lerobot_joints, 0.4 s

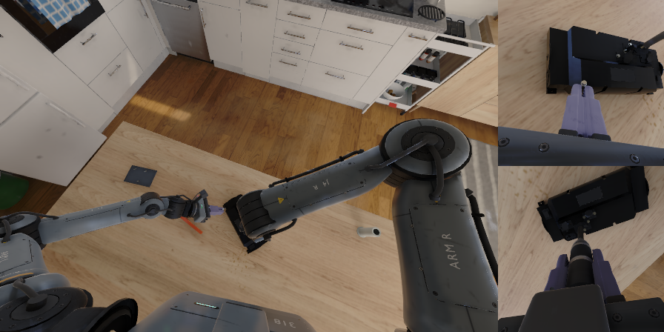R joints 95 3 -113 126 -68 -9 89, 247 -7 214, 0 0 -100, 85 52 0, 30. L joints 21 66 -74 115 -22 -4 -126, 286 158 77, 15 -68 -72, -84 -47 28, 2. Torso joints 668. Base. Head 10 68. Camera 216 10 856, 37 7 -93, 18 -98 0
{"right_j1.pos": 95.1, "right_j2.pos": 2.9, "right_j3.pos": -113.3, "right_j4.pos": 126.5, "right_j5.pos": -68.1, "right_j6.pos": -9.5, "right_j7.pos": 89.4, "right_grip.pos": 32, "left_j1.pos": 20.8, "left_j2.pos": 66.4, "left_j3.pos": -74.1, "left_j4.pos": 115.2, "left_j5.pos": -21.5, "left_j6.pos": -3.8, "left_j7.pos": -126.5, "left_grip.pos": 2, "t1.pos": 668.4, "forward.pos": 0.0, "left.pos": 0.0, "turn_left.pos": 0.0, "pan.pos": 10.1, "tilt.pos": 67.9}

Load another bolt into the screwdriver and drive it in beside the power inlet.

{"right_j1.pos": 95.3, "right_j2.pos": 3.0, "right_j3.pos": -113.1, "right_j4.pos": 126.7, "right_j5.pos": -68.2, "right_j6.pos": -9.2, "right_j7.pos": 89.6, "right_grip.pos": 1, "left_j1.pos": 21.0, "left_j2.pos": 58.5, "left_j3.pos": -79.4, "left_j4.pos": 114.8, "left_j5.pos": -14.0, "left_j6.pos": -8.1, "left_j7.pos": -149.0, "left_grip.pos": 4, "t1.pos": 667.1, "forward.pos": 0.0, "left.pos": -0.1, "turn_left.pos": 0.0, "pan.pos": 10.3, "tilt.pos": 67.9}
